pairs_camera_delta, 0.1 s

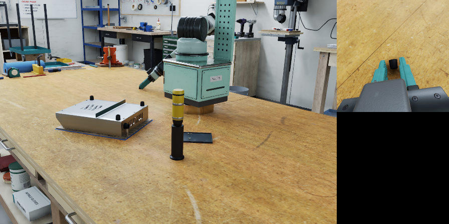R -161 -160 2041, -75 63 20, 1 -29 96, 28. Camera 1217, 1 -96 -29

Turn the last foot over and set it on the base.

position x=+1 y=+1 z=+1 rotation rx=+0.3 ry=-0.1 rz=+0.4 grip=-28
